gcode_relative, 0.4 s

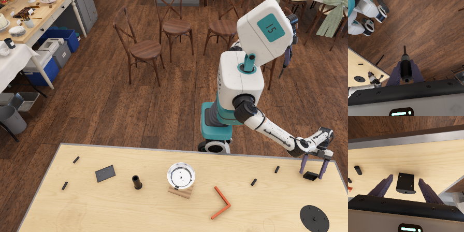R 502 -364 792, -18 -64 -74, 96 -28 0, 91. L 394 248 1149, 26 -16 -95, 50 87 0, 30. Base. Camera -233 -962 2026, -7 63 -77, 100 7 -3

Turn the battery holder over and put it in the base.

T1 G91 G1 X-0.1 Y-0.3 Z-0.2 A0.0 B0.0 C0.0 S97.6
T2 G91 G1 X0.0 Y0.0 Z0.0 A0.0 B0.0 C0.0 S0.0
